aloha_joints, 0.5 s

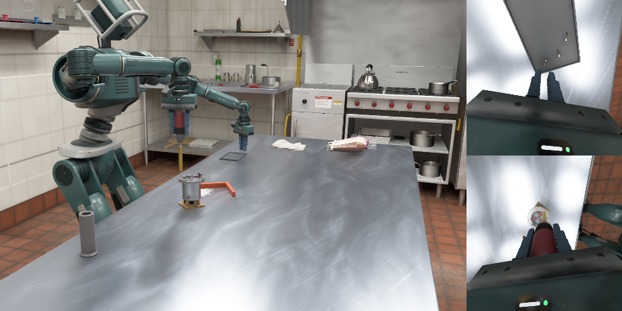R joints 108 51 -103 106 -79 87 -46, 448 -227 269, 0 0 -100, -99 -17 0, 36. L joints 45 71 -63 60 -94 70 -135, 410 600 34, 0 -1 -100, -85 52 -1, 14. Torso joints 412. Base. Camera 1095 -1598 553, -31 92 -24, 95 32 1
[0.780, 1.240, -1.093, 1.052, -1.639, 1.213, -2.355, 0.12, 1.878, 0.882, -1.802, 1.844, -1.383, 1.527, -0.811, 0.32, 0.412, 0.000, 0.000, 0.000]

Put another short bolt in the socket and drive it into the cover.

[0.779, 1.238, -1.093, 1.048, -1.638, 1.211, -2.358, 0.12, 1.802, 0.616, -1.725, 1.731, -1.391, 1.524, -1.678, 0.00, 0.413, 0.000, 0.000, 0.000]
